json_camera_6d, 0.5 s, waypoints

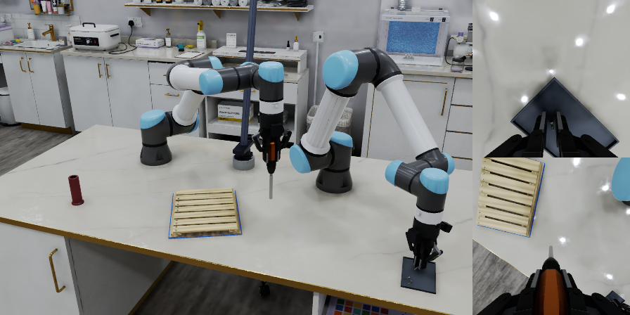R 115 -9 1507, 3 92 40, 95 -15 27, 30. L 562 315 1412, 1 92 40, 40 36 -84, 12. Camera 905, -2 -91 -41
{"right": {"position": [0.115, -0.009, 1.507], "rotation": [-0.311, -0.369, 0.876, 0.950, -0.151, 0.273], "gripper": 0.030}, "left": {"position": [0.562, 0.315, 1.412], "rotation": [0.915, -0.174, 0.365, 0.404, 0.363, -0.840], "gripper": 0.012}}

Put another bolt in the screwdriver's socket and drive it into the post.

{"right": {"position": [0.115, -0.010, 1.507], "rotation": [-0.311, -0.369, 0.876, 0.950, -0.150, 0.274], "gripper": 0.021}, "left": {"position": [0.497, 0.316, 1.348], "rotation": [0.857, -0.216, 0.469, 0.516, 0.339, -0.786], "gripper": 0.012}}
